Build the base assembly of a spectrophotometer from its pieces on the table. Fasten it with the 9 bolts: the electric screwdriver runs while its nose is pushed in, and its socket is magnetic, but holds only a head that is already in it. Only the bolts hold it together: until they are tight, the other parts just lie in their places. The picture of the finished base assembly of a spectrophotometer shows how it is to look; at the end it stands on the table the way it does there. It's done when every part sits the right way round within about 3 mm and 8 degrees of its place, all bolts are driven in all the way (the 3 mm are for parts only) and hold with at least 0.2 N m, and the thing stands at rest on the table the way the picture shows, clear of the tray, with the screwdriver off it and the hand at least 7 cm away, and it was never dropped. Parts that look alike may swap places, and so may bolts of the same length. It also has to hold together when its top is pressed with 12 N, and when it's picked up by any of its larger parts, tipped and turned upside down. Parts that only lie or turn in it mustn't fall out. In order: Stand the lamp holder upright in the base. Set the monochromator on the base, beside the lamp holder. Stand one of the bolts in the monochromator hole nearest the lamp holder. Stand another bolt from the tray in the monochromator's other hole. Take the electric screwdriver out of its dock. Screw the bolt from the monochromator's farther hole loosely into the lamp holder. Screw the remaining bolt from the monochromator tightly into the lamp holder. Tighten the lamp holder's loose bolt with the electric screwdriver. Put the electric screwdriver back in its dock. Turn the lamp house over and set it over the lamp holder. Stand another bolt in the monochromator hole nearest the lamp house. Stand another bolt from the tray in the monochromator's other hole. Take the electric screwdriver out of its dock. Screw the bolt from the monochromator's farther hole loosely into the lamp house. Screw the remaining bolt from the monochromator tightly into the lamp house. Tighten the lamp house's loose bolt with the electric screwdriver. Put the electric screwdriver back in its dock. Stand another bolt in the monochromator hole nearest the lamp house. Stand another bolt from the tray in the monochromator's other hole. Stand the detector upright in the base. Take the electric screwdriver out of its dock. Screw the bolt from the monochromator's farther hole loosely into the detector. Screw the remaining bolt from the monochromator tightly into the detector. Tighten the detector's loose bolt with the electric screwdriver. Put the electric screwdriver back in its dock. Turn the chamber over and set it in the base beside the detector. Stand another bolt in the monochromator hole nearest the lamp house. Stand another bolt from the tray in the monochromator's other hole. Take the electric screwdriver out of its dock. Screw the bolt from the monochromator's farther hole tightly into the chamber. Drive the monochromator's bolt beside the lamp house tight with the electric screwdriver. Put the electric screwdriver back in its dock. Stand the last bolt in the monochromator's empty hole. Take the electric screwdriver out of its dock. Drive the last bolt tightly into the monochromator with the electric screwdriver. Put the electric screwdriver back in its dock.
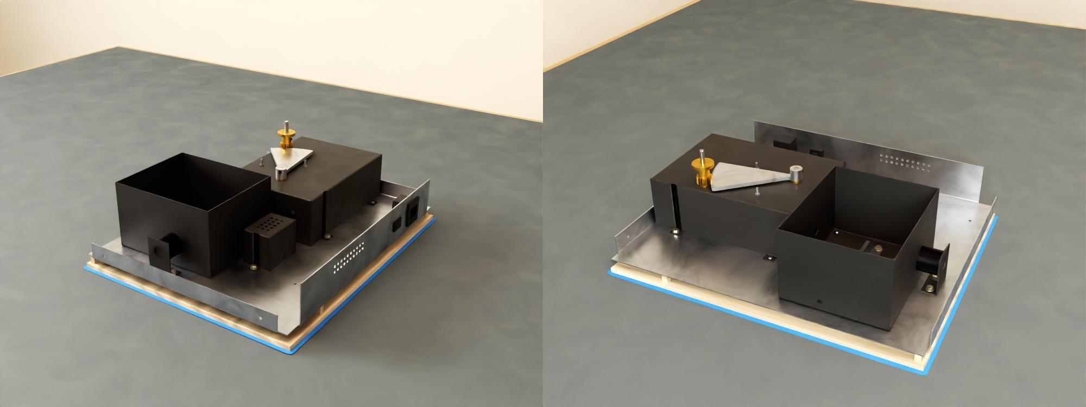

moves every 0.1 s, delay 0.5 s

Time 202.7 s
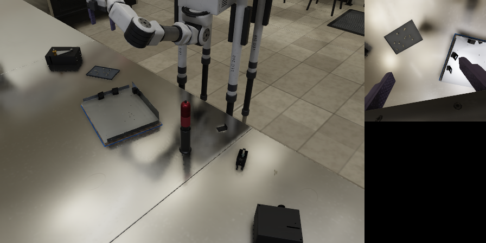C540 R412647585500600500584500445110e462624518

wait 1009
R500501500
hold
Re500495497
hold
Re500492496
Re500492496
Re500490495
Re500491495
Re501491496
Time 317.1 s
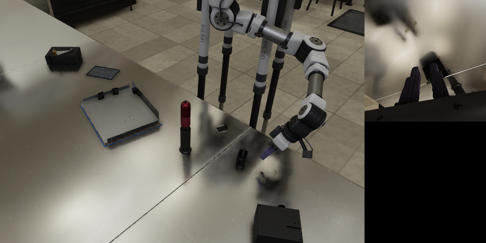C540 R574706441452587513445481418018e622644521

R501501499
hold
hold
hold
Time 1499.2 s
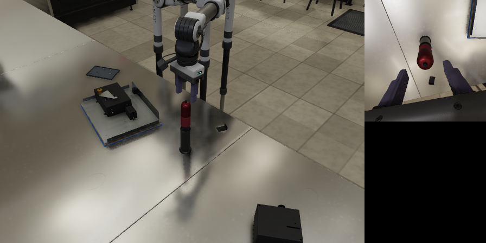C540 R504656462499600500433499574060e532603549

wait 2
B500498500
B499495500
B498490500
B497484500
B496479500
B495475500
B495471500
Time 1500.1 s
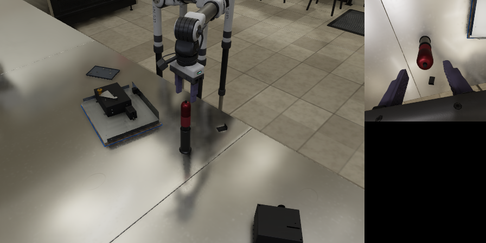C540 R504656463499600500433499574060e532603549

B494468501
B494465501
B493462500
B493460500
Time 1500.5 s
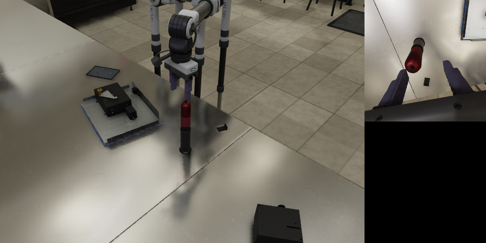C540 R498656468499600500433499574060e528603553

B492459500
B492458500
B492457500
B492457501
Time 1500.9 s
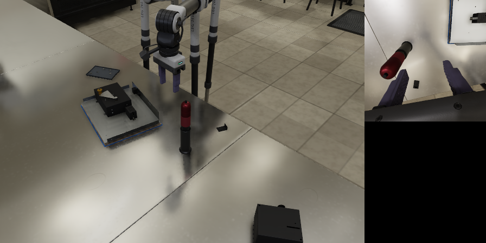C540 R488656478499600500433499574060e518603563

B492459501
B493461500
B493463500
B494465500
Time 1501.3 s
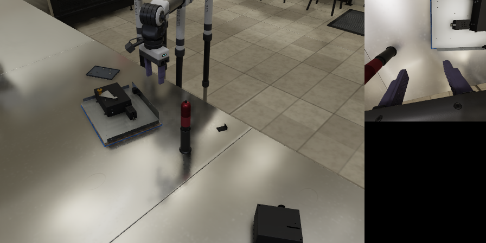C540 R475656491499600500433499574060e504603576

B494468500
R500500500 B495472500
B496476500
B496480500
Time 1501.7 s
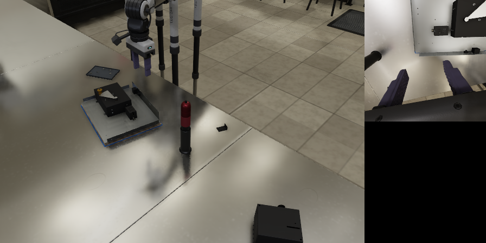C540 R462656504499600500433499574060e491603589

B497485500
B498490500
B499495500
hold
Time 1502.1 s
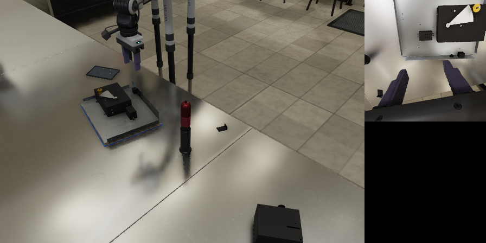C540 R452655514499600500433500574060e481603599

hold
hold
hold
hold
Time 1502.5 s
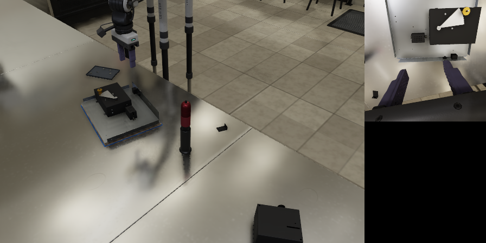C540 R447655518499600500433500574060e476603604

hold
hold
hold
hold
hold
